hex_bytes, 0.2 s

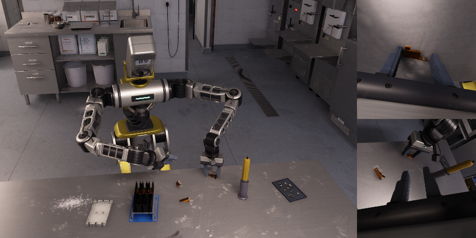R -27 902 1228, 72 46 52, 61 -77 -17, 26. L 172 1089 1357, 5 100 -2, -96 5 27, 52. Base. Camera 1864, 0 49 87, 100 0 0

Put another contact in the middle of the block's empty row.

8128228167B28317FFC43800800800800800800862800800800
